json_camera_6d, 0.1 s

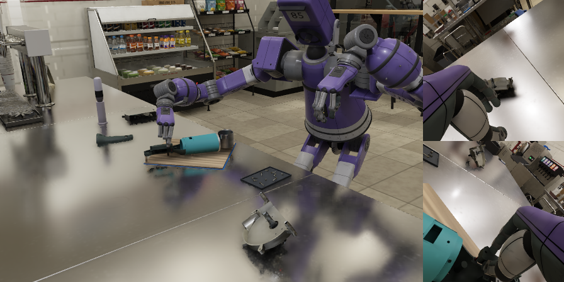R -163 11 1453, -6 99 16, 14 17 -98, 3, tips 17 34 124, 17 59 125, 7 45 63, -10 43 56. L 316 -69 1071, 2 94 35, 76 -24 60, 32, tips 15 -23 124, 24 -70 126, 7 -70 125, -10 -40 66. Base. Camera 572, -2 -94 -34
{"right": {"position": [-0.163, 0.011, 1.453], "rotation": [0.988, 0.041, 0.146, 0.137, 0.165, -0.977], "gripper": 0.003, "thumb": [0.017, 0.034, 0.124], "index": [0.017, 0.059, 0.125], "middle": [0.007, 0.045, 0.063], "ring": [-0.010, 0.043, 0.056]}, "left": {"position": [0.316, -0.069, 1.071], "rotation": [-0.645, -0.253, 0.721, 0.764, -0.239, 0.600], "gripper": 0.032, "thumb": [0.015, -0.023, 0.124], "index": [0.024, -0.070, 0.126], "middle": [0.007, -0.070, 0.125], "ring": [-0.010, -0.040, 0.066]}, "base": [0.000, 0.000, 0.000]}

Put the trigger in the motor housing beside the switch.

{"right": {"position": [-0.162, 0.012, 1.453], "rotation": [0.989, 0.041, 0.145, 0.137, 0.165, -0.977], "gripper": 0.000, "thumb": [0.019, 0.048, 0.119], "index": [0.019, 0.043, 0.119], "middle": [0.007, 0.045, 0.063], "ring": [-0.010, 0.043, 0.056]}, "left": {"position": [0.316, -0.069, 1.071], "rotation": [-0.645, -0.253, 0.721, 0.764, -0.239, 0.600], "gripper": 0.032, "thumb": [0.015, -0.024, 0.124], "index": [0.024, -0.071, 0.126], "middle": [0.007, -0.070, 0.125], "ring": [-0.010, -0.041, 0.066]}, "base": [0.000, 0.000, 0.000]}
